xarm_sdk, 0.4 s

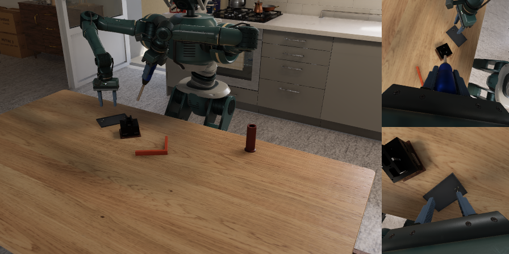R 407 -210 866, 0 0 -100, 61 -80 0, 53. L 424 67 1070, 0 -47 -88, -99 -14 8, 35. Base. Camera 1499 1044 1551, -73 -52 -45, -58 82 0
right.set_servo_cartesian([407.2, -209.6, 866.4, 180.0, -0.3, 37.3])
right.set_gripper_position(407)
left.set_servo_cartesian([424.1, 67.4, 1070.2, 174.9, -27.4, -79.3])
left.set_gripper_position(267)
base.move(0.0, 0.0, 0.0)

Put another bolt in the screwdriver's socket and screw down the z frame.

right.set_servo_cartesian([399.4, -263.9, 835.4, 180.1, 0.0, 32.6])
right.set_gripper_position(1)
left.set_servo_cartesian([425.6, -19.2, 1081.1, 175.0, -27.4, -78.9])
left.set_gripper_position(0)
base.move(0.0, 0.1, 0.0)
